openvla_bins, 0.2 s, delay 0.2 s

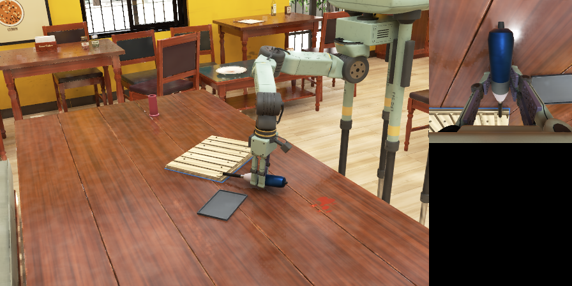R 147 108 1403, -3 90 43, -52 35 -78, 37. Base. Camera 690, -5 -92 -39

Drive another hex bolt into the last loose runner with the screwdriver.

127 128 128 129 127 129 42 128 128 128
